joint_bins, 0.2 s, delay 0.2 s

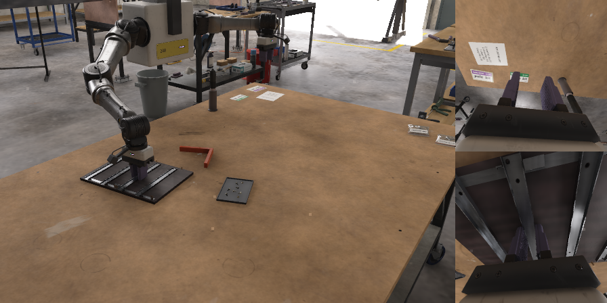R joints 61 56 -70 48 81 -77 68, 554 -613 22, 0 0 -100, -98 -21 0, 17. L joints 82 62 -72 122 92 -101 60, 431 290 250, 1 0 -100, 0 -100 0, 40. Torso joints 280. Base. Camera 1571 -1389 705, -57 70 -43, 77 64 2

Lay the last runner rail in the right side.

128 128 128 128 128 128 128 88 128 128 128 128 128 128 128 108 128 128 128 128
